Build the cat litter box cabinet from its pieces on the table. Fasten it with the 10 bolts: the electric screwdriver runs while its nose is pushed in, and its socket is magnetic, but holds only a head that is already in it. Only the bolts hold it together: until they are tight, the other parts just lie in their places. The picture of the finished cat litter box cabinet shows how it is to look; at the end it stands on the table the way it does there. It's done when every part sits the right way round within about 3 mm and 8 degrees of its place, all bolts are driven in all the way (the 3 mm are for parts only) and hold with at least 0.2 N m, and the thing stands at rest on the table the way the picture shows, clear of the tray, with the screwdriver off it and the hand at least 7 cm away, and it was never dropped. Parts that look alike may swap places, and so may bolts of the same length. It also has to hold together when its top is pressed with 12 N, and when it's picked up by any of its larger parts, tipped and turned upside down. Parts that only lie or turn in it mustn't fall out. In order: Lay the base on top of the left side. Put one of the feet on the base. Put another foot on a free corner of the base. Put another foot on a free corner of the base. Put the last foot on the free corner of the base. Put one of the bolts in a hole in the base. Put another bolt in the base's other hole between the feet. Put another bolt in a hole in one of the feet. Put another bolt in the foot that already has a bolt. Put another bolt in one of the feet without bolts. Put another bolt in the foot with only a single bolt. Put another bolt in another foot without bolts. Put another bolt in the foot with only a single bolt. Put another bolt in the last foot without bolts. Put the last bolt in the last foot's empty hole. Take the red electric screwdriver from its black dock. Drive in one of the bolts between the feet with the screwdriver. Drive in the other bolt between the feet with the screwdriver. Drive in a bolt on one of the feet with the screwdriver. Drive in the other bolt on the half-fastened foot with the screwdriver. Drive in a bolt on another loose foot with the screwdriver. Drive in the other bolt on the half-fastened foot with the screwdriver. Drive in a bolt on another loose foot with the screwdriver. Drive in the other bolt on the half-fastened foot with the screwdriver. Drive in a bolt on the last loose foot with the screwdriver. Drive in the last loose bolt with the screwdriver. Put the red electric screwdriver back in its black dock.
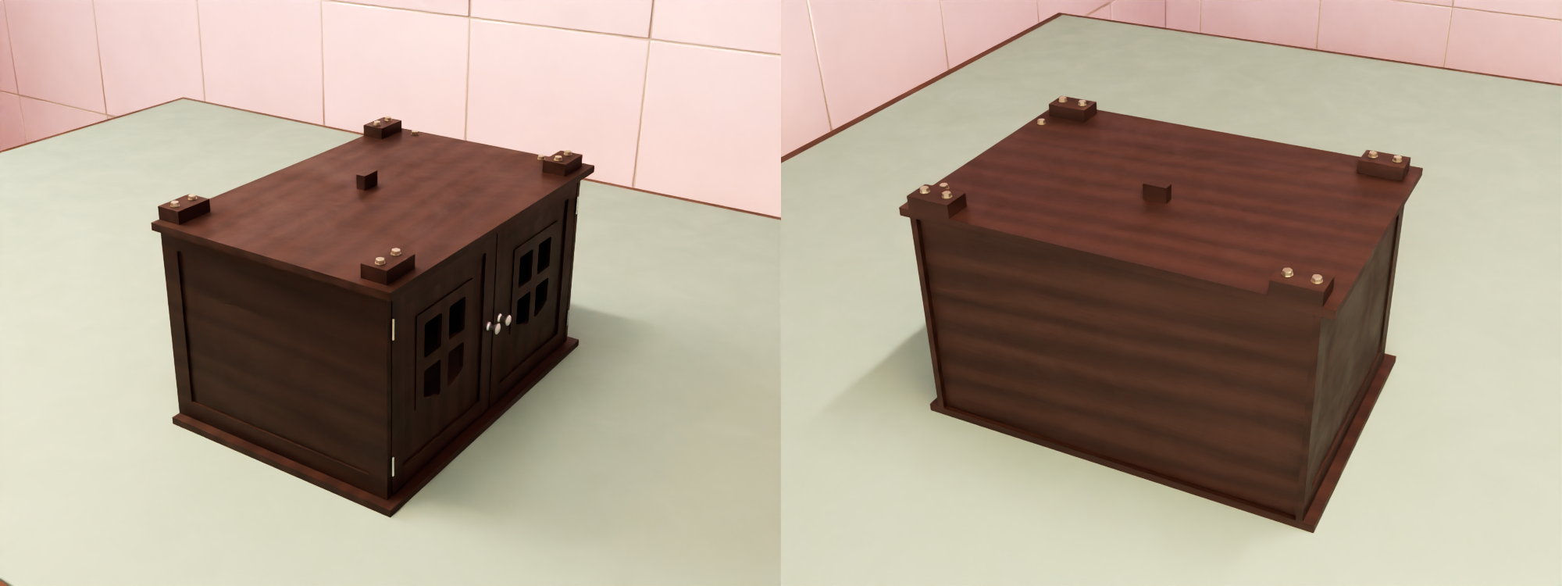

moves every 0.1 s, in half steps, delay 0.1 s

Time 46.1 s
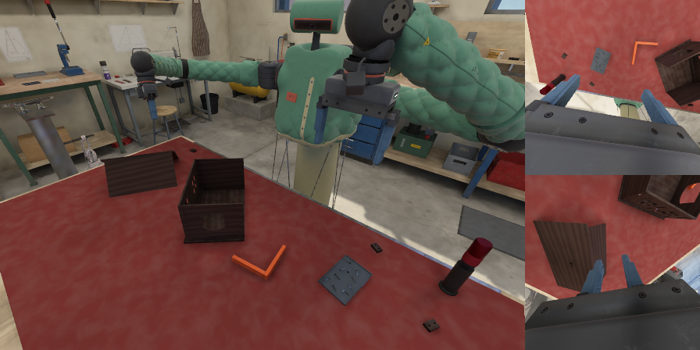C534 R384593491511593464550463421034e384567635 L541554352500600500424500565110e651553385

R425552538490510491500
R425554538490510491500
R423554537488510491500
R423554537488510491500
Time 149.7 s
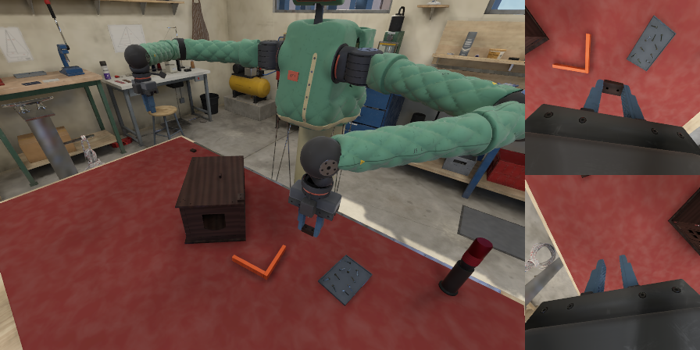C534 R377589506500600499581500441026e384540634 L528614358499600500582501442033e652546385

Re495512486 L401492542500530500500
L400490540500528500500e397500473
L401496542501528502500
L408506542500528502500
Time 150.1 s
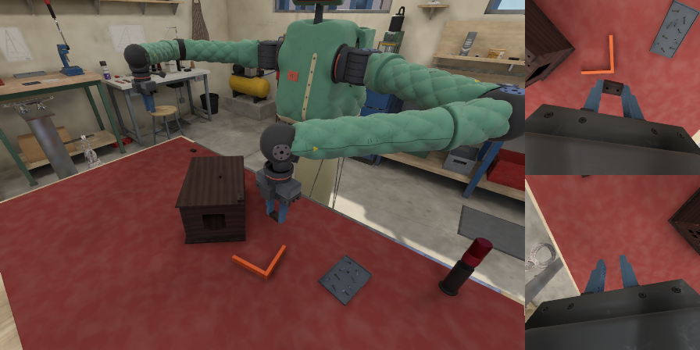C534 R377589506500600499581500441026e384541634 L506611367500600500568500426033e633543379

L402498540500528502500e391504484
Re495496485 L401502542500528500500
L401500542500528500500e386506493
L401496542500530502500
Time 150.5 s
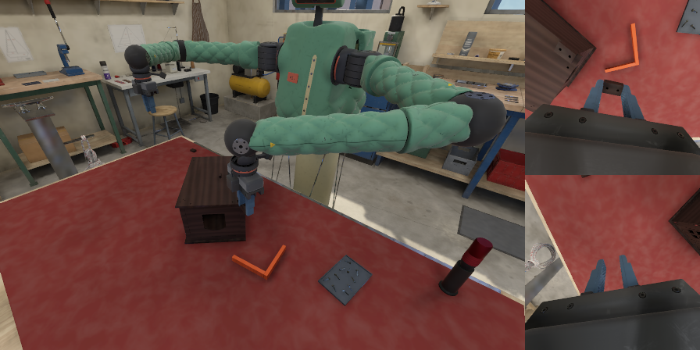C534 R377590507500600500581500441026e384542634 L486613376500600501551501414033e613544377

L405506545500530502500
L403500543500528502500e386508505
Re495506485 L404498541500528500500
L404496541500528500500
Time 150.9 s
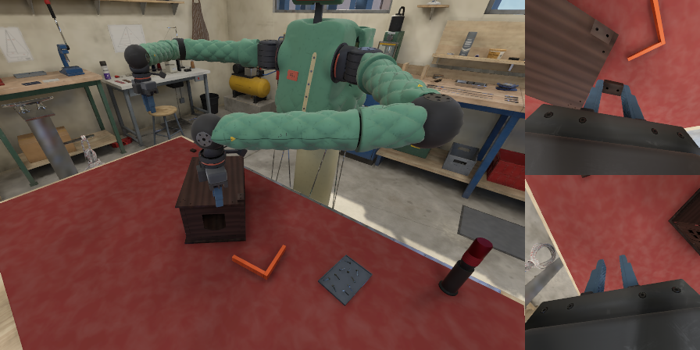C534 R377589506500600499581500441026e384541634 L465613385499600501532501405033e592546377

L408492540500528502500
L422504535500524502500
L442510527500518502500
L463516518500512502500
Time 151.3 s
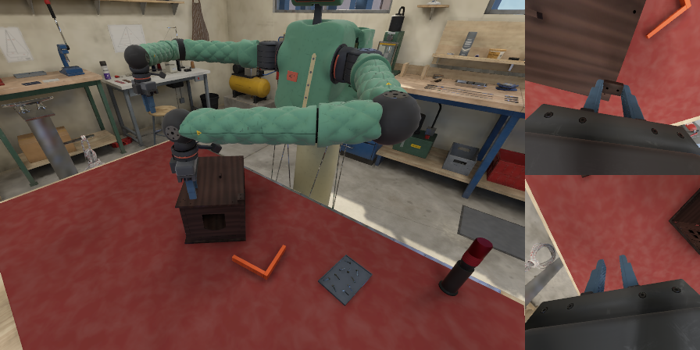C534 R377590507500600499581500441026e384541634 L446614394500600501513501401033e572546380

L484512508
hold
hold
hold
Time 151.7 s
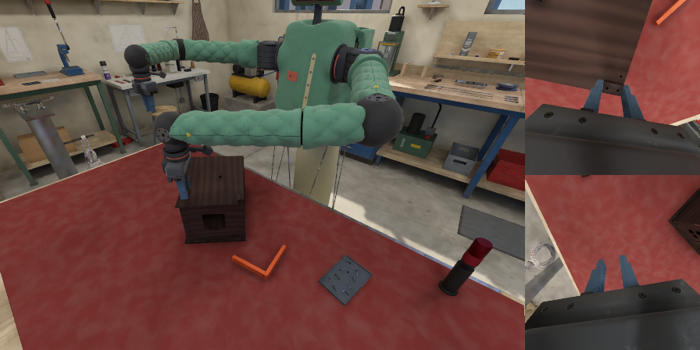C534 R377589506500600499581500441026e384541634 L440616396499600501508501400033e567548382

hold
hold
hold
hold
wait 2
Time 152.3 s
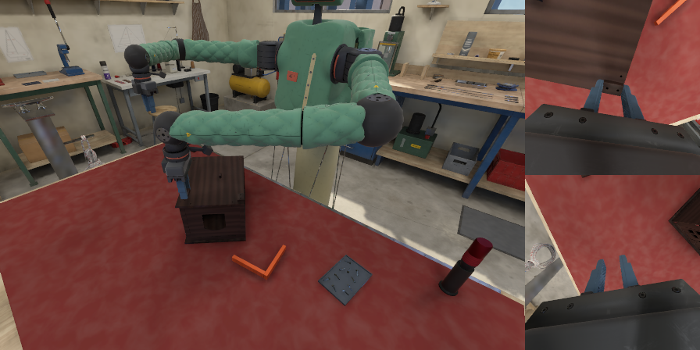C534 R377589506500600499581500441026e384541634 L440616396499600501508501400033e567548382

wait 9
L494504499
L482514500
L477522501
L486522499
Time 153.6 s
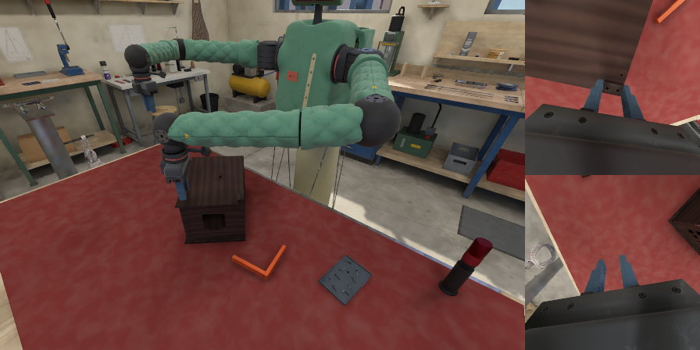C534 R377589507500600499581500441026e384541634 L439618396499600501508501400033e565549382

L498518500
L504510499
hold
L504500501
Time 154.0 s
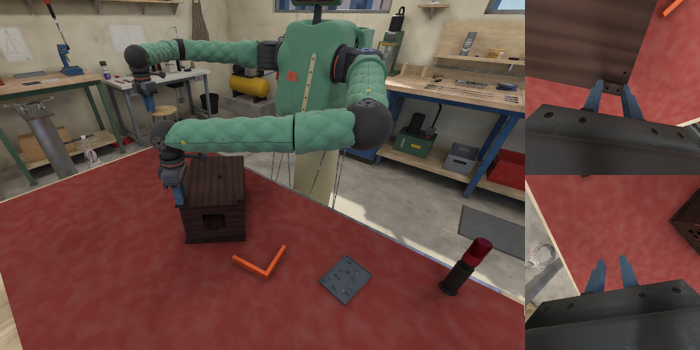C534 R377589506500600499581500441026e384541634 L436622396499600501508501400033e563551383

hold
L502502500
hold
L502498500
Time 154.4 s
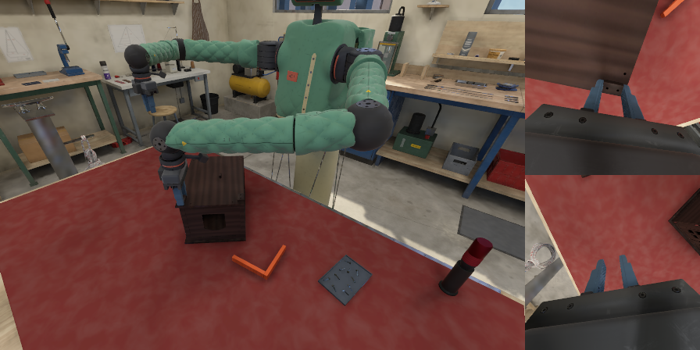C534 R377589507500600499581500441026e384541634 L436623396499600501508501400033e563551383

L502498500500502500500
hold
hold
hold
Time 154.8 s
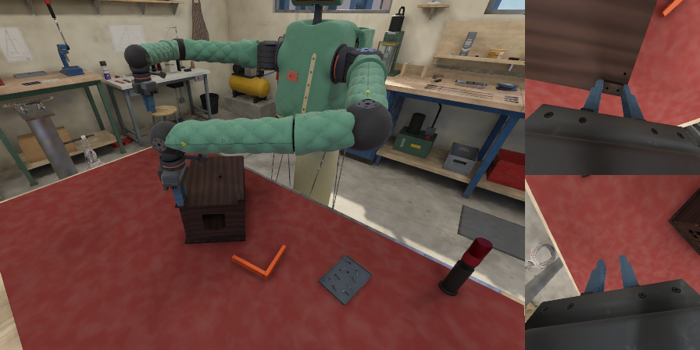C534 R377589506500600499581500441026e384541634 L436623396500600501507501400033e563552383

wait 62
L502496500500500500514
L502496500500500500511
hold
hold
hold
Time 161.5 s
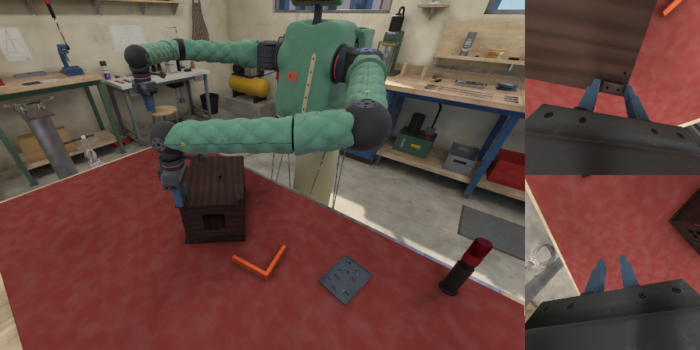C534 R377589506500600499581500441026e384541634 L436623396500600501507501400044e562552383

R516506504 L504486501e487496503
R533522508500498500500e499510496 L504470501
R550542514500494500500 L520456494500496500500
R564550517500492502500 L544448488500492500500
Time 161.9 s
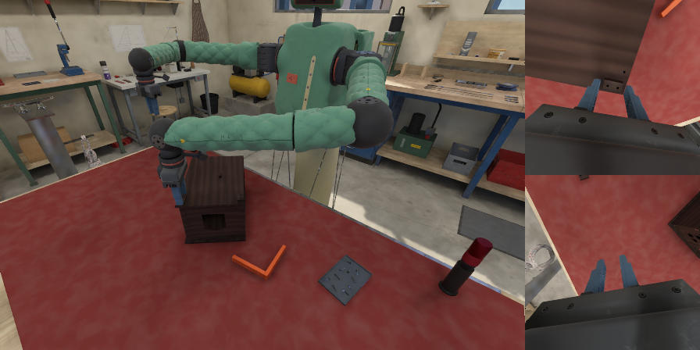C534 R381593507500600499582500442026e384543635 L436619396500600501507501400044e562549383

R573564522500492500500 L575462481500488500500
R575564520500492500522 L590464474500484502500
R575568522500492500500 L602470471500480500500
R571564521500492500500 L603474473500480500500e583492487
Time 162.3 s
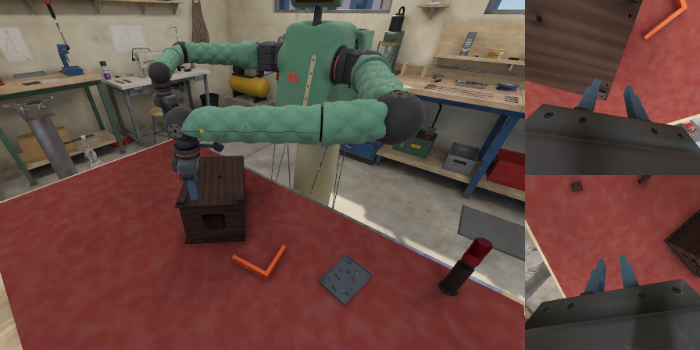C534 R395607511499600499585500447026e385545638 L452611391499600500517500401044e576545379

R573566522500492500500 L607474472500480498500
R573562522500492500500 L605472472500482498500
R575566522500490500500 L605476472500482498500e589494497
R571562521500492500500 L604476471500482500500
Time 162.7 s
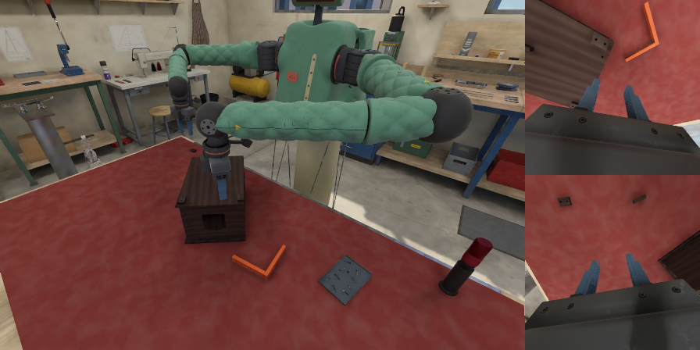C534 R410621516499600499588501452048e386549639 L473606385500600500530500405044e598543376

R575566522500492498500e494522480 L608474470500480500500
R573562520500492500500 L604474471502482500500
R573564520500490500500 L605474472502482500500e590492511
R573562522500490500500 L603476473500480498500
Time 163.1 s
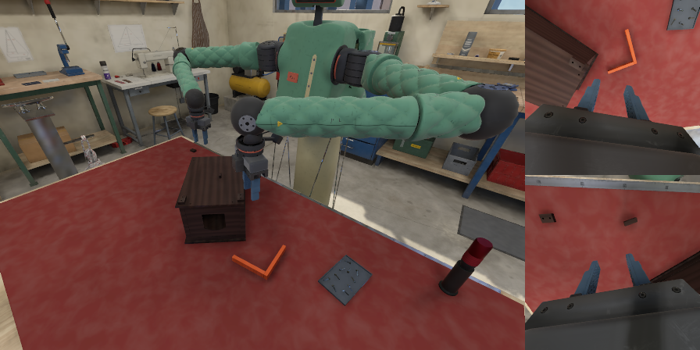C534 R425635520499600499591501458048e386553638 L495601378499600500543501410044e620541377

R569562521500492500500 L605474474500480498500
R563560519500494500500 L605476474500482500500
R546552513500494500500 L605472472500482500500
R529546509 L605472472500480498500e582492528
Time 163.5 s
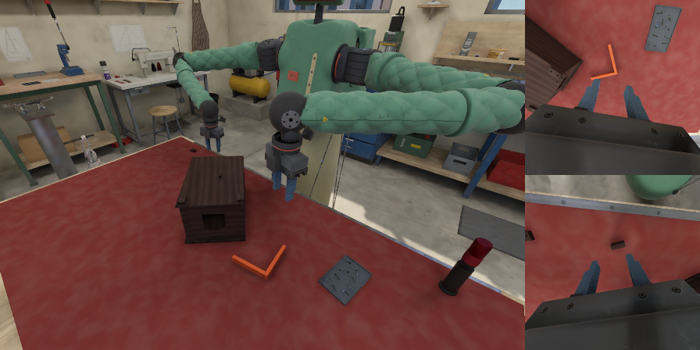C534 R439648523499600500593501463048e385559633 L516596372499600500555501417044e641540381

R514530503 L603472473500480498500
L599472474500482500500
R501498502 L588476478500484500500
L570482482500488500500
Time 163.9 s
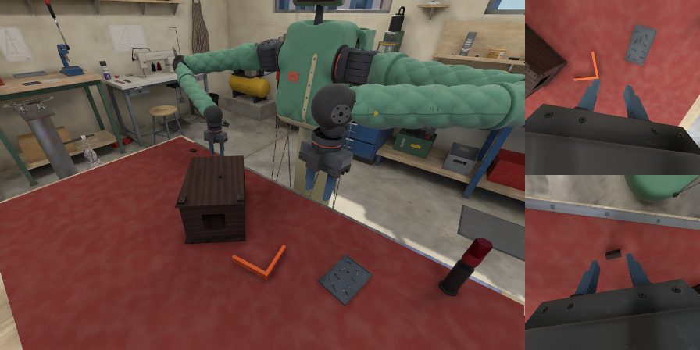C534 R442653524499600500593501464048e384563631 L537591366499600500566501425044e660539388

L544488490500492498500
L517492496
hold
hold
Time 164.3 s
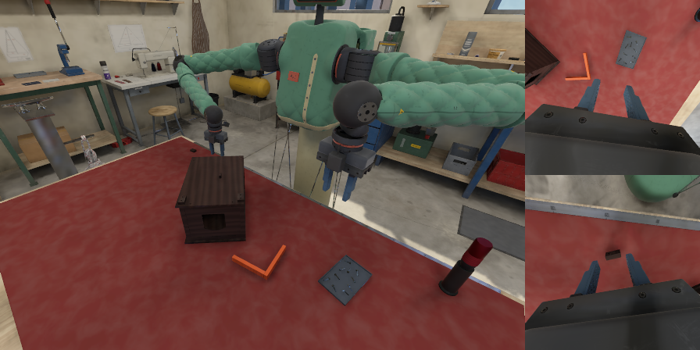C534 R442653524499600500593501464048e385563631 L545590363499600500570501428044e668539392

hold
hold
hold
hold
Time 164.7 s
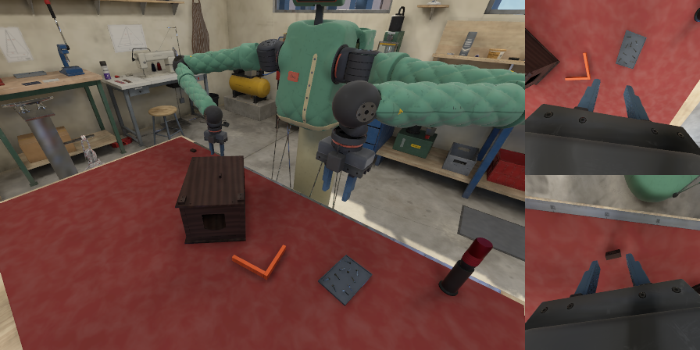C534 R442653524499600500593501464048e384563631 L544589363500600500570500428044e668539392

hold
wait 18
R500498502500500500496
R500500502502510499500
R501502502504526499500
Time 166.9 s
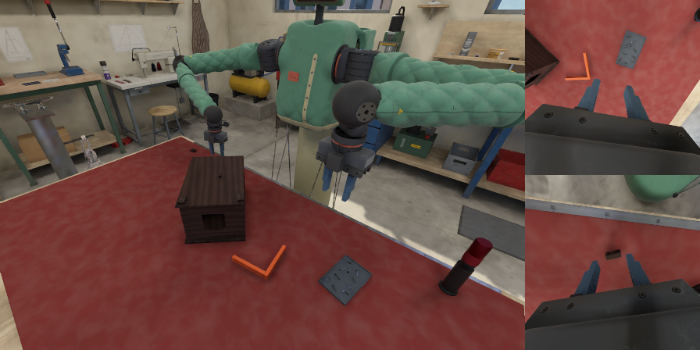C534 R442653524499600500593501464048e384563631 L544590363500600500570500428044e668539392

R501502502507536498500
R502500500509538498500
R502500500508538500500
R504500501508536500500
